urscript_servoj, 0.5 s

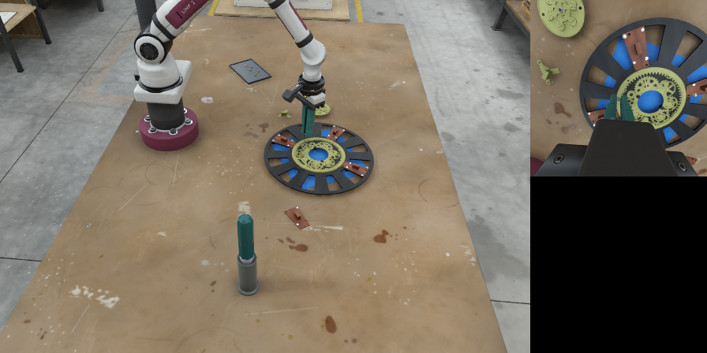R joints 0 41 103 -11 42 -52, 410 -2 804, 0 0 -100, 65 -76 0, 6. Camera 385 -996 1563, -7 72 -69, 100 10 0
servoj([0.0054, 0.7207, 1.7917, -0.1834, 0.7297, -0.9014])
rq_move(235)

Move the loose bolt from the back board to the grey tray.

servoj([-0.1595, 0.6243, 1.9145, -0.1656, 0.7316, -0.5765])
rq_move(238)
